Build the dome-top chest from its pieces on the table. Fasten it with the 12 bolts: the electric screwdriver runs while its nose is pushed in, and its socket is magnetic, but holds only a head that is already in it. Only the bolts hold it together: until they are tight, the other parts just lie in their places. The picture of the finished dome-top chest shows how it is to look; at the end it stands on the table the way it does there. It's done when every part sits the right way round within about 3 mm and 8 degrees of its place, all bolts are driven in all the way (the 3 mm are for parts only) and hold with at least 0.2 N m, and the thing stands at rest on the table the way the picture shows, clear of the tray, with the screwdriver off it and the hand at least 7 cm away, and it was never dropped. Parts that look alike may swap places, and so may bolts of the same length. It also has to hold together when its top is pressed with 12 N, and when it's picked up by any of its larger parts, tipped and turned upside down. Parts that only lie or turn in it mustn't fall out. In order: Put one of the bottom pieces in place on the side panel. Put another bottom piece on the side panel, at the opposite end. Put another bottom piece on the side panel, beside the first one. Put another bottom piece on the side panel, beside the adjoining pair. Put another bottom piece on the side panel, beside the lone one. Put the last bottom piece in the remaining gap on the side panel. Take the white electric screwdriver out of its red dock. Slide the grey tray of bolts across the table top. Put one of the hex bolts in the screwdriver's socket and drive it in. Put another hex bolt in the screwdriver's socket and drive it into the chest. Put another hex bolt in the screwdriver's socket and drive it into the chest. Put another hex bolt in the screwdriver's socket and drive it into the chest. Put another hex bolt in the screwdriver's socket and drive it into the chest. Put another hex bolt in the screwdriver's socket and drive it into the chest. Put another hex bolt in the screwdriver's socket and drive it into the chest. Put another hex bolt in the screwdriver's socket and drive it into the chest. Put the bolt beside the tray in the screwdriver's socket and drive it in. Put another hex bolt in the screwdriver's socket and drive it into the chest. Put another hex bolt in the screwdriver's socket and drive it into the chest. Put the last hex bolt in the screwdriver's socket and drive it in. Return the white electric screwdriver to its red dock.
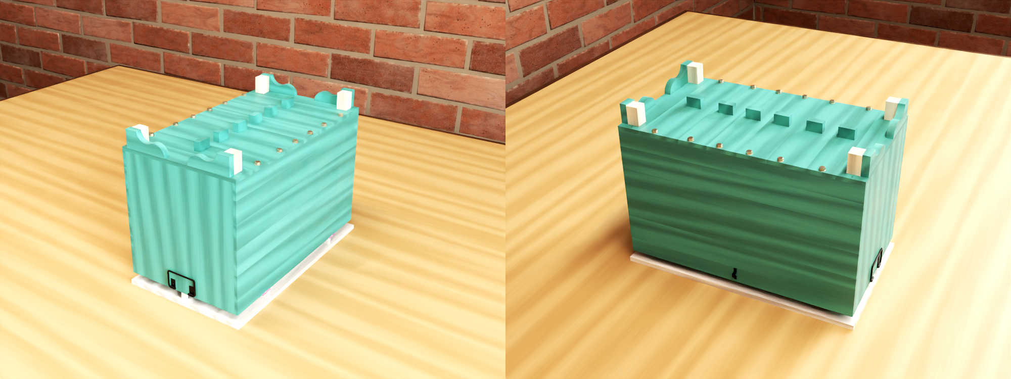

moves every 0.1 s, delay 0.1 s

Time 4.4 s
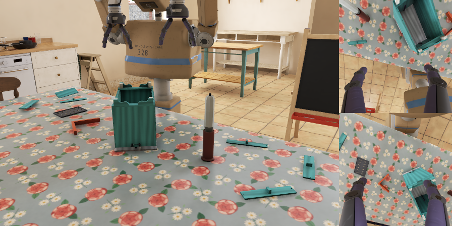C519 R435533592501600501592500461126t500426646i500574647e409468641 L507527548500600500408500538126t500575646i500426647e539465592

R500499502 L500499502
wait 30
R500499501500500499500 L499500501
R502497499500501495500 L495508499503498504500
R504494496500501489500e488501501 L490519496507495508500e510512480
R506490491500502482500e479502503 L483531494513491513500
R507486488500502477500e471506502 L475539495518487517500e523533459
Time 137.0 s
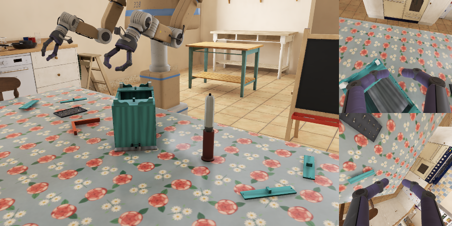C519 R336548617461574445495439421029t500477646i500522646e396529695 L444548515455574451417486554024t500520630i500480631e503526600

hold
hold
hold
hold
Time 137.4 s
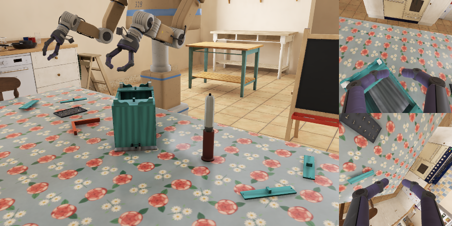C519 R338547617461574445495439421029t500477646i500522646e396529695 L445549514455574451417485554024t500520630i500480631e503526600

hold
hold
hold
hold
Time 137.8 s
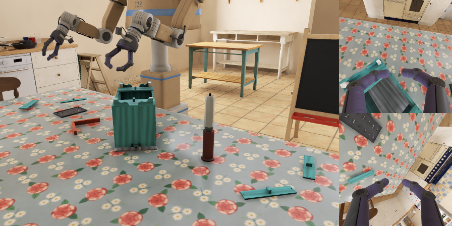C519 R338547617461574445495439421029t500477646i500522646e396529695 L445549514455574451417485554024t500520630i500480631e503526600

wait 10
Rt500495502i500505502
Rt500480505i500520505
Rt500466504i500538503
Rt500457499i500544499
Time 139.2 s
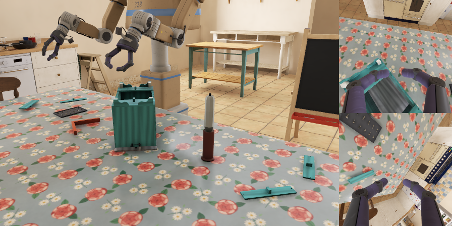C519 R338547617461574445495439421041t500470648i500528649e396529695 L445549514455574451417485554024t500520630i500480631e503526600

Rt500467496i500534496
hold
hold
Rt500498499
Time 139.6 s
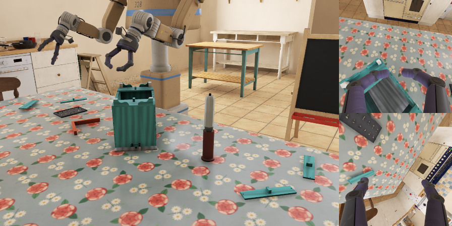C519 R338547617461574445495439421126t500427647i500571648e396529695 L445549514455574451417485554024t500520630i500480631e503526600

Ri500501499
hold
hold
hold
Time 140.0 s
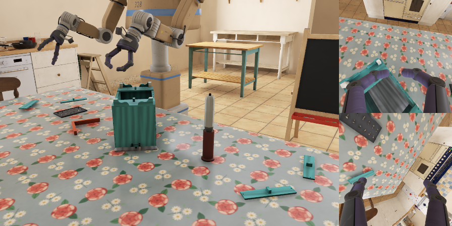C519 R338547617461574445495439421126t500425646i500574647e396529695 L445549514455574451417485554024t500520630i500480631e503526600

hold
R500502501500501498500t500512500i500488500
R500510502501504495500
R500519506502506492500t500511500i500489500
R502526512504509489500t500507499i500489499
R503531518504511487500t500507500i500489500
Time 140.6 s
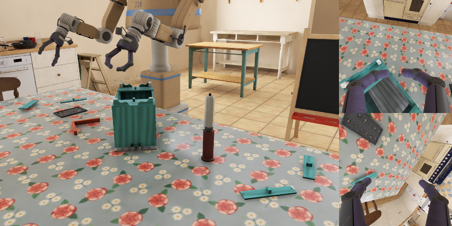C519 R338553618464578449486441420107t500438646i500561647e397529694 L445549514455574451417485554024t500520630i500480631e503526600

R505533523505512487500t500506500i500488500
R506534526505512487500t500506500i500488499
R507534528505512488500t500507500i500488495
R507533528505512489500t500507500i500488490
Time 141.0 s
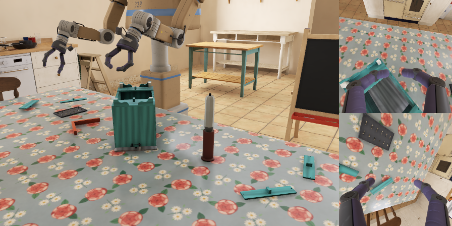C519 R339568627472587460462452421084t500446646i500546646e400531696 L445549514455574451417485554024t500520630i500480631e503526600

R509536530506512489500t500508500i500487486
R509536530507512489500t500508497i500489488
R508534530507512490500t500509494i500490493
R508533531507513490500t500508491i500490498
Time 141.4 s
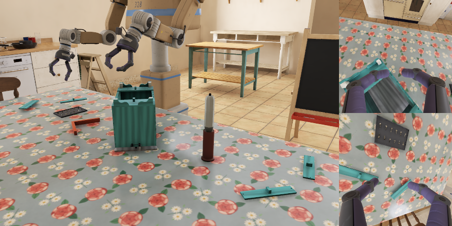C519 R342581638479593470445464425061t500454646i500532633e402532699 L445549514455574451417485554024t500520630i500480631e503526600

R509532530507513491500t500511488i500495500
R509533528507513491500t500511489i500495500
R509535529507513491500t500509493i500497500
R508535527508513492500t500506497
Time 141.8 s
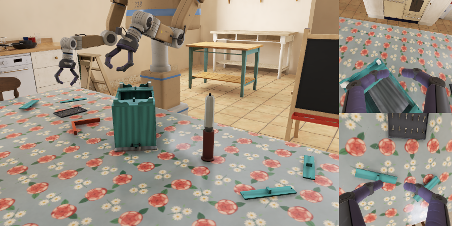C519 R346598652489598484426482435037t500469632i500523631e402533704 L445549514455574451417485554024t500520630i500480631e503526600

R507534524508514493500t500505500
R505531519508513494500t500505500
R504525512506510495500t500505499i500498499
R503519506504506497500t500506498i500494497
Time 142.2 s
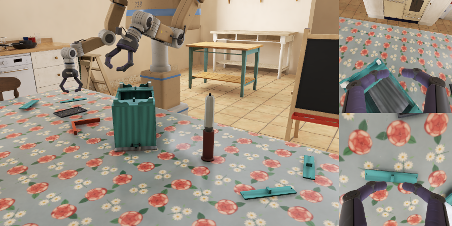C519 R348612661498600497414497449029t500476630i500521631e397531703 L445549514455574451417485554024t500520630i500480631e503526600

R502515502t500508497i500489495
R501509500t500507497i500489495
Rt500498501i500505502
Rt500495503
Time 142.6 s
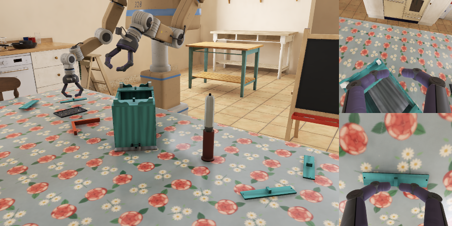C519 R348618662500600499412500452012t500483627i500512627e395530701 L445549514455574451417485554024t500520630i500480631e503526600

Ri500509504
Rt500498501
hold
hold
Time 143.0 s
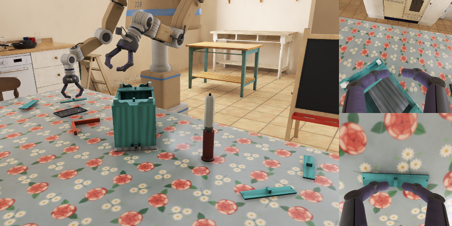C519 R348618662500600499412499452025t500479630i500521630e395530701 L445549514455574451417485554024t500520630i500480631e503526600

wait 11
R501500501
R502502500
R502503500
R502503500
R501503500
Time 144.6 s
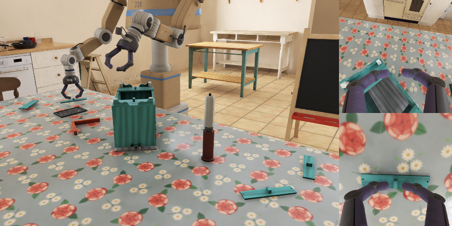C519 R349620662500600499412499452025t500479630i500521630e394529700 L445549514455574451417485554024t500520630i500480631e503526600

R501504500
R501503500
R501501500
R501498501
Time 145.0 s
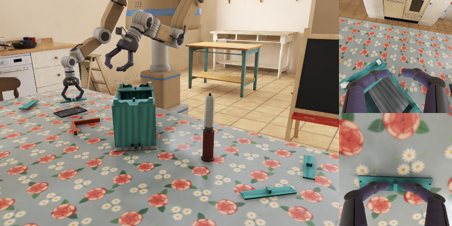C519 R348622661500600499412499452025t500479630i500520630e393528699 L445549514455574451417485554024t500520630i500480631e503526600

hold
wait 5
Rt500506500i500495500
hold
Rt500506500
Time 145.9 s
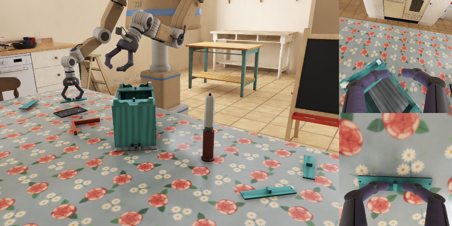C519 R348622661500600499412499452021t500481630i500519630e393528699 L445549514455574451417485554024t500520630i500480631e503526600

Ri500495500
R501497501t500502500i500495500
Rt500502500i500495500
Rt500503500i500495500
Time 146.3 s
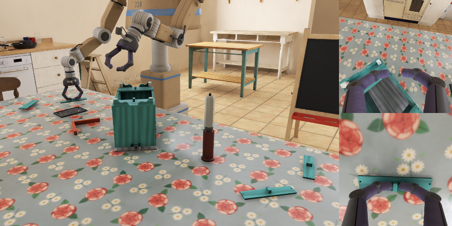C519 R348621662500600499412499452011t500486630i500513630e393528699 L445549514455574451417485554024t500520630i500480631e503526600

Rt500503500i500495500
Rt500504500i500495500
Rt500500499i500499499
Rt500501498i500496497
Rt500503497i500494495
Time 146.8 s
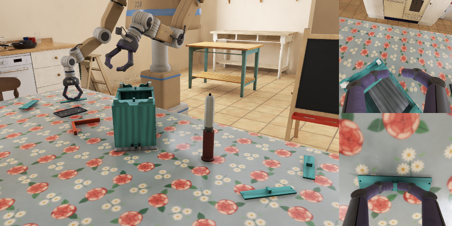C519 R348621662500600499412499452005t500488630i500510631e393528699 L445549514455574451417485554024t500520630i500480631e503526600

Rt500504497i500493495
Rt500505498i500493497
hold
hold
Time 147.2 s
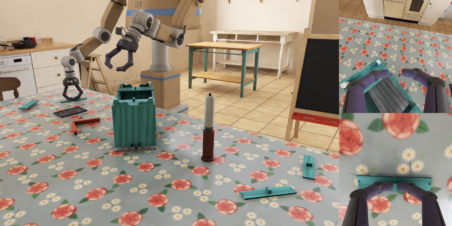C519 R348621662500600499412499452003t500488629i500508629e393528699 L445549514455574451417485554024t500520630i500480631e503526600

hold
Ri500493496
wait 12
R502495500
R502486500
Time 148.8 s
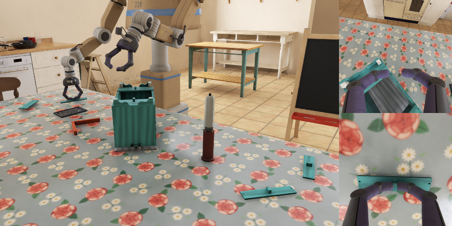C519 R348621662500600499412499452003t500489629i500508630e393529699 L445549514455574451417485554024t500520630i500480631e503526600

R502474499499502501500
R501461499498504503500
R501450498496507504500
R499445497495510505500
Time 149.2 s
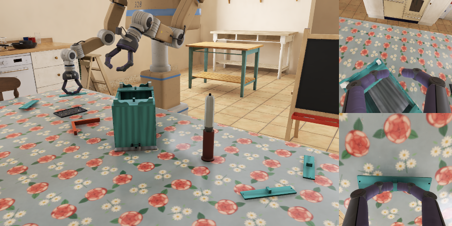C519 R348607661496600496410494457003t500489629i500508630e401533704 L445549514455574451417485554024t500520630i500480631e503526600

R497445496493512505500
R494444493491515507500
R491446490489518508500
R487448487486522508500
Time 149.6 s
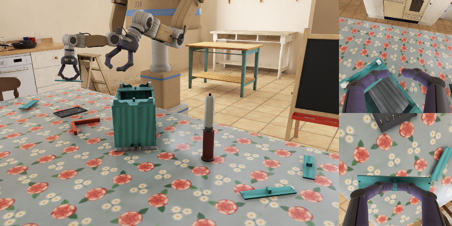C519 R346587659486598487405483473003t500489629i500508630e409535703 L445549514455574451417485554024t500520630i500480631e503526600

R482451484483524508500
R478455481481524509500
R476458479479524508500
R475461478478522507500
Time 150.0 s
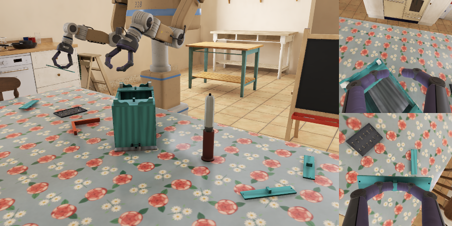C519 R337567650467589469406471516003t500489629i500508630e413535698 L445549514455574451417485554024t500520630i500480631e503526600

R474463478479520506500
R474463478482517504500
R476465480485513503500
R482472484489508502500
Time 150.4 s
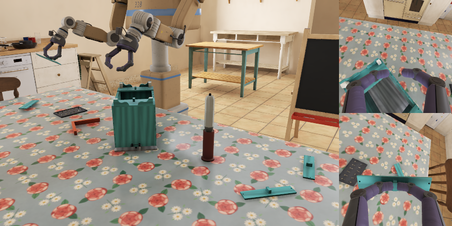C519 R327554641454578458414473543003t500489629i500508630e411533693 L445549514455574451417485554024t500520630i500480631e503526600

R490482490494504502500
R497490496
R500495500499501501500
hold
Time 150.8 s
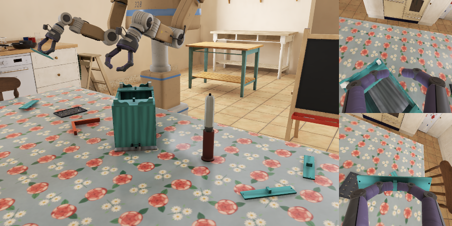C519 R323548637451574454417476550003t500489629i500508630e408531690 L445549514455574451417485554024t500520630i500480631e503526600

hold
hold
B500501500
B500509504
B499524511
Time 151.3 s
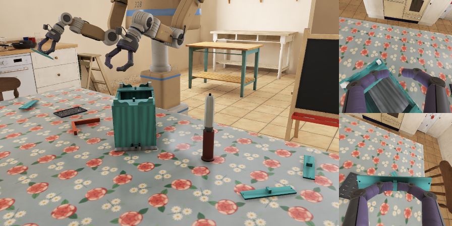C519 R323548637450574454417476550003t500489629i500508630e408531690 L445549514455574451417485554024t500520630i500480631e503526600

B498540517
B497550521
B497553523
B497548521
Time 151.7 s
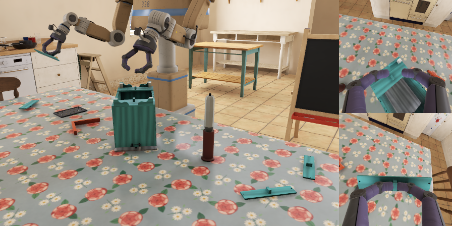C519 R342547616453574452414475545003t500489629i500508630e423532675 L471549500457574448414485549024t500520630i500480631e523526590

B498537516
B499520509
B500514506
B501521509
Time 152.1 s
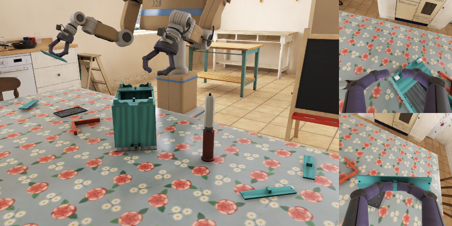C519 R352547606454574450413475543003t500489629i500508630e431531667 L485549494459574447413484546024t500520630i500480631e533526585

B502536516
B502548521
B503553523
B503548521
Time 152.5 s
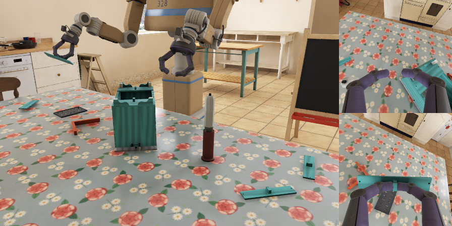C519 R367548590457574448411475539003t500489629i500508630e441532656 L504549484462574445411485542024t500520630i500480631e547525579

B502539517
B501523510
B501513506
B502518508
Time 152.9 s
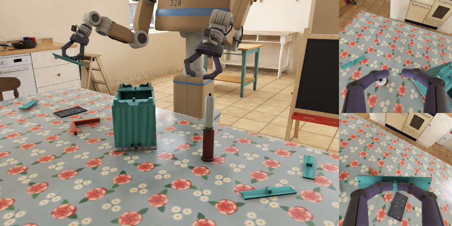C519 R381548576459574446410475535003t500489629i500508630e455531642 L523549476464574444409485538024t500520630i500480631e564526571

B505533514
B507546519
B507552522
B507551522
